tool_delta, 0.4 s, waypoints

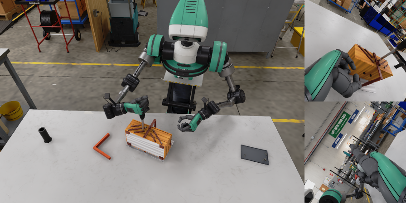R -18 672 751, 76 -22 61, 60 -12 -79, 0, tips 67 95 79, 21 33 69, 5 30 60, -11 28 55, -27 35 67. L 134 890 752, -90 36 24, 19 -17 97, 4, tips 18 -33 106, 18 -61 108, 6 -43 74, -10 -40 66, -22 -39 60. Base. Camera 1053, -1 69 73, 100 1 0

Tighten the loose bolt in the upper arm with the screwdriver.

R494500500500499500500t497501500i500501494m500503498r500502497l500502496 L500500500500500500501t500499500i500500500m500500500r500500500l500500500 B500500500
